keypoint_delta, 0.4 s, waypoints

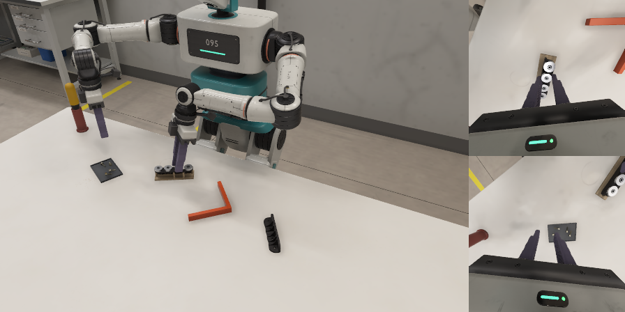R -468 677 1091, 0 100 0, 39 0 -92, 38. L -203 751 983, -22 97 -9, 39 0 -92, 26. Base. Camera 799, -1 59 81, 100 2 0

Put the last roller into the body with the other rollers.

R500500500 L500498500505500489495500512 B500500500
